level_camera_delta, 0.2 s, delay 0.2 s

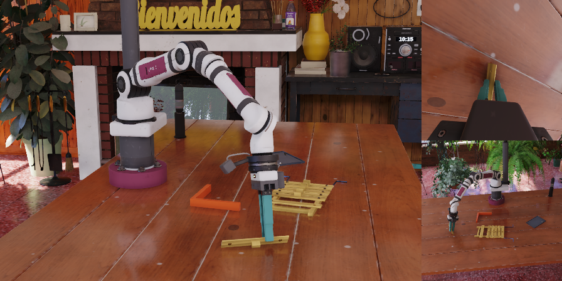R 115 490 1198, 5 97 -26, 18 -26 -95, 12. Camera 514, 0 23 97, 100 1 0

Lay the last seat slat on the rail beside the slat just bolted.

R500500500500499500494
